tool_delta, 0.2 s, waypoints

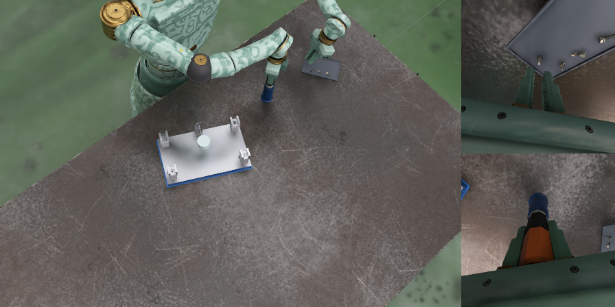R 245 1650 1089, 0 100 -1, 28 1 96, 30. L 416 1755 1249, -33 94 -10, 30 0 -95, 13. Base. Camera 1795, 5 90 42, 100 -6 0

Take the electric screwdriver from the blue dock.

R501499484499500500471 L503505498501505514500 B500500500
